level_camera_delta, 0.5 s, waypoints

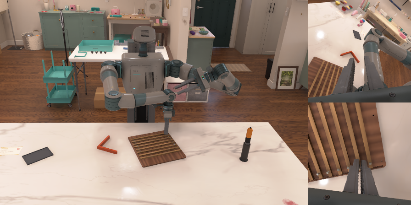R 104 977 1506, -2 100 -4, 1 4 100, 6. L 150 627 1397, -90 42 -10, -37 -65 66, 24. Base. Camera 1775, 1 45 89, 100 -3 0

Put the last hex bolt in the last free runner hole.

R501505499500500499494 L500500500500500500500 B500500500
